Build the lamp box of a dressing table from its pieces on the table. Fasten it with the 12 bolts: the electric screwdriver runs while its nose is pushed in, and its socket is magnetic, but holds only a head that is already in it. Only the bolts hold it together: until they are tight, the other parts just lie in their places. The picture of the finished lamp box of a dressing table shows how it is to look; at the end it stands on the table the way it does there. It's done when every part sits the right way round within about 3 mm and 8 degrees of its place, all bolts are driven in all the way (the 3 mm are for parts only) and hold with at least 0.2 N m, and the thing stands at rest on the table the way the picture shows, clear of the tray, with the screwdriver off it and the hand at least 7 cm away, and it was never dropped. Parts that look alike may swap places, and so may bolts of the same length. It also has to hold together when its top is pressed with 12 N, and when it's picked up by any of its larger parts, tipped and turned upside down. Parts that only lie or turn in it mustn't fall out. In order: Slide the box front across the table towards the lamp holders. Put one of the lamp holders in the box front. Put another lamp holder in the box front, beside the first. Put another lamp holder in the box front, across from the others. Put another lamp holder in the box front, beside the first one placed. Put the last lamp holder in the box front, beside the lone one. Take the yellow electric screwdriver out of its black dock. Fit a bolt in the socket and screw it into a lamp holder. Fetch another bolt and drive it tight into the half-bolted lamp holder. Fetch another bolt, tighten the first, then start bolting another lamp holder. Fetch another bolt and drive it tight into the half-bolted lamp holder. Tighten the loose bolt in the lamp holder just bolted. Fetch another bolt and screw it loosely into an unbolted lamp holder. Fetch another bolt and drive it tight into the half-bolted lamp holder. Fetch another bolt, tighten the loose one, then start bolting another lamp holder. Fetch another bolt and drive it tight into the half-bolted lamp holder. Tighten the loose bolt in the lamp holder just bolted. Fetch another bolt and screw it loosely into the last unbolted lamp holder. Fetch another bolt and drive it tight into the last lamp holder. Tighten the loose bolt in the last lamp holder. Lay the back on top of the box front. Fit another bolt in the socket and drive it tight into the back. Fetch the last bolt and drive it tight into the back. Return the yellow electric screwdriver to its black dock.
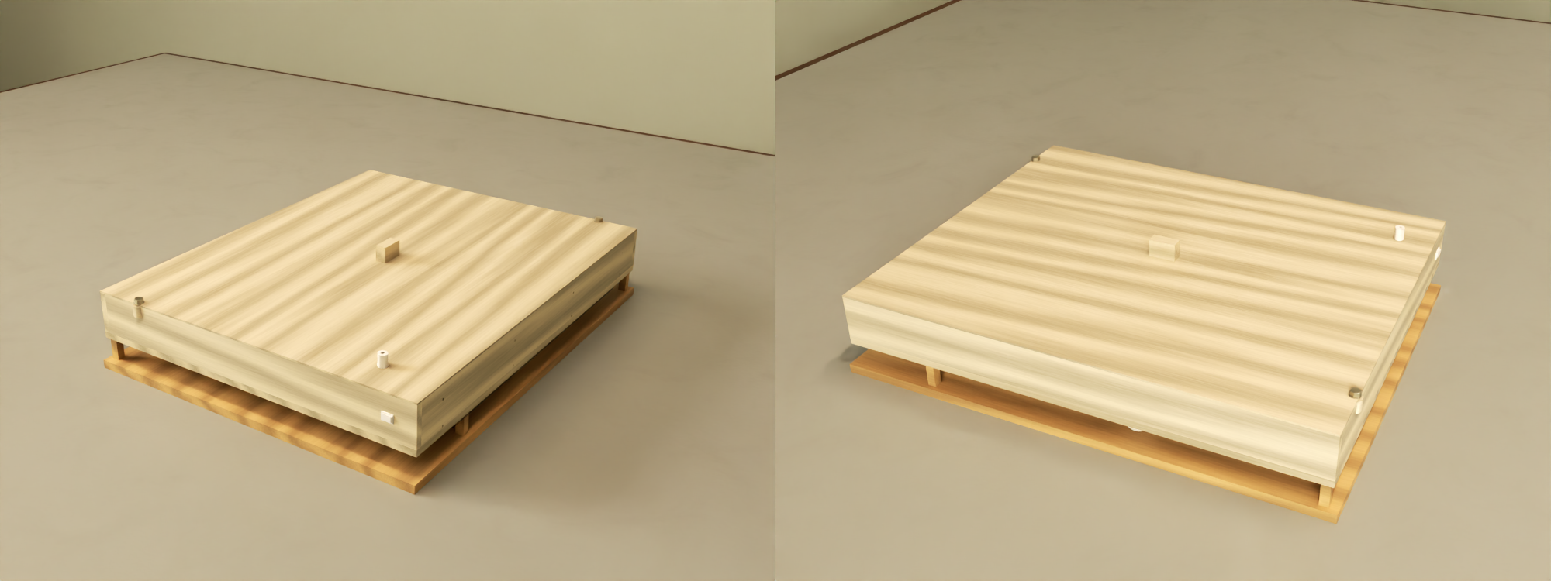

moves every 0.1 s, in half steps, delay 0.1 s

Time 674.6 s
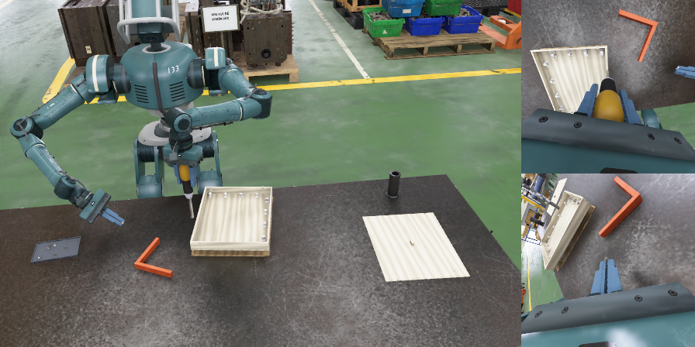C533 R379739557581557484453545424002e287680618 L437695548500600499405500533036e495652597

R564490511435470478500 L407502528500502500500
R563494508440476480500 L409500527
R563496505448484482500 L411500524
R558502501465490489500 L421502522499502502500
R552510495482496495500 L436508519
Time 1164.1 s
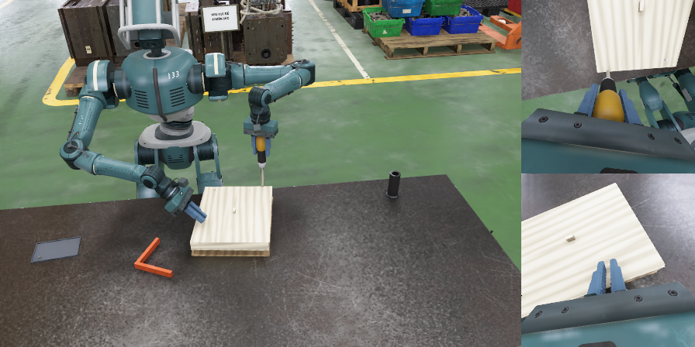C533 R447735554568572485479500402010e339688588 L497704604500600499406500535036e538655668

L503498504
hold
L498498504
L496498503
L497498501
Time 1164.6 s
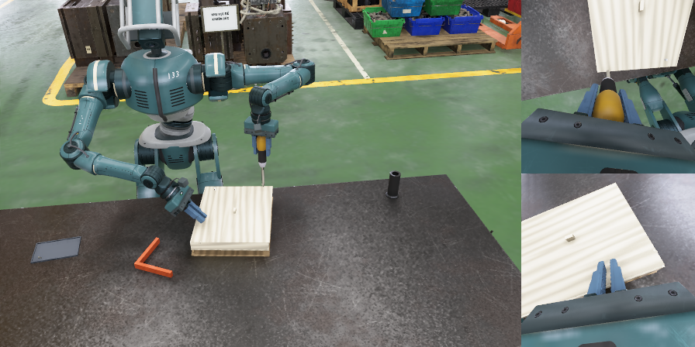C533 R447735554568572485479500402010e339688588 L497704604500600499406500535036e538655669

hold
hold
L503498499
L503500499
L503502499
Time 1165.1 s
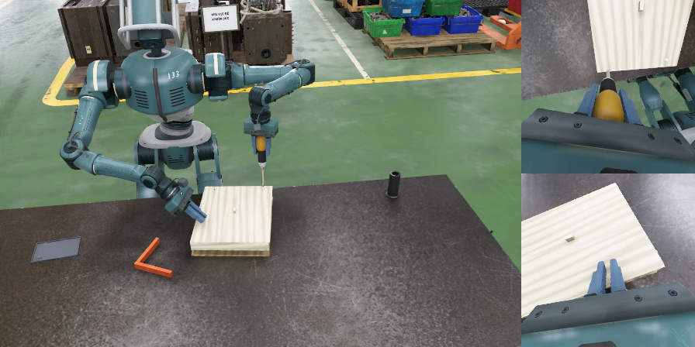C533 R447735554568572485479500402010e339688588 L497704604500600499406500535036e538655668

L500502500
L500502500
L500500500
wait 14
L497500501
hold
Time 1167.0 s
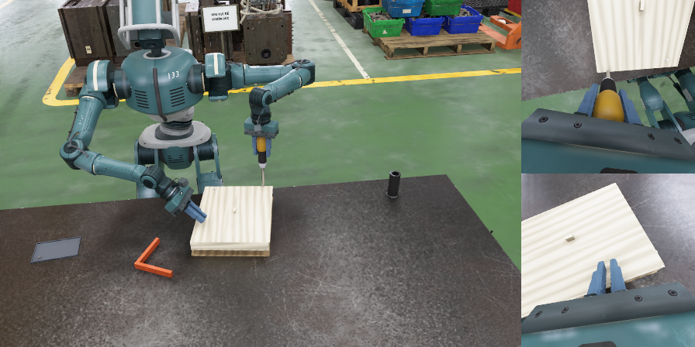C533 R447735554568572485479500402010e339688588 L498705604500600499406500535036e538655668

hold
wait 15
L498498499
L496500500
L496500498
L497500496
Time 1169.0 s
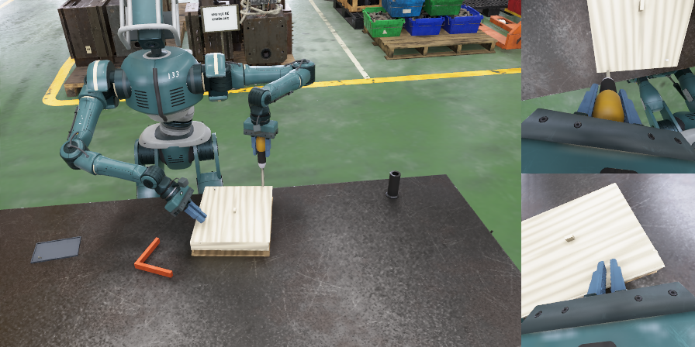C533 R447735554568572485479500402010e339688588 L497705604500600499406500534036e538655668

L502500496
L505500496
L505500498
L503500504
L497500505
